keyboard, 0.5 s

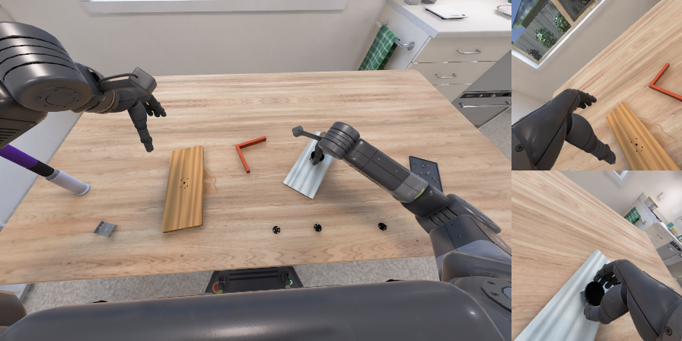R 230 509 383, 0 100 0, 40 0 92, 51, tips 15 13 125, 21 80 126, 4 78 126, -12 79 122, -28 88 109. L -248 310 314, 0 100 0, 7 0 -100, 96, tips 15 12 123, 21 -106 124, 4 -106 125, -13 -107 122, -28 -104 102. Base. Head -3 53. Camera 551, 0 85 53, 100 -1 0

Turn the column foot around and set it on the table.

R> x10 thumb 0 6 -1 index 0 -5 0 middle 0 -2 0 ring 0 -7 0 little 0 1 -1
